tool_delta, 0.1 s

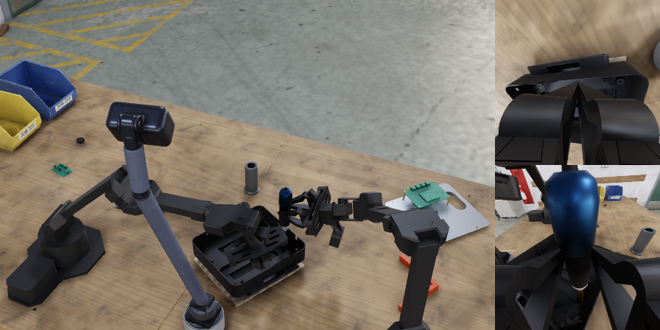R 76 1102 1176, -89 31 33, 35 -1 94, 29. L 13 1173 1053, 10 97 23, -92 18 -34, 0. Camera 1282, -1 63 78, 100 2 0

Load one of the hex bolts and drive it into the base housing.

R510499499500500501496 L500500500500500500500
